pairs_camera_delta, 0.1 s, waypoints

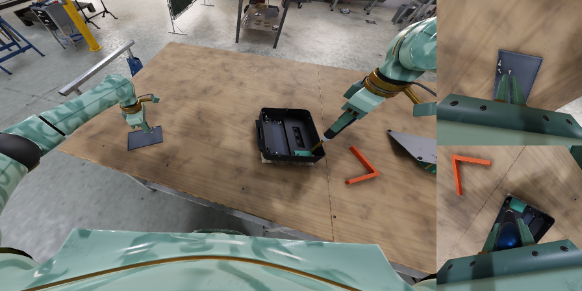R 358 -63 426, 0 53 85, -81 49 -31, 35. L -312 -72 636, -1 53 85, 26 82 -51, 7. Base. Head 3 58. Camera 537, 0 -53 -85

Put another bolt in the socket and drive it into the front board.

R: position x=+0 y=-1 z=-1 rotation rx=-0.4 ry=-0.4 rz=-0.3 grip=-9 | L: position x=+0 y=+0 z=+0 rotation rx=+0.0 ry=+0.2 rz=+0.4 grip=+2 | base forward=+0 left=+1 turn_left=+0.0 | head pan=-0.6 tilt=-0.3
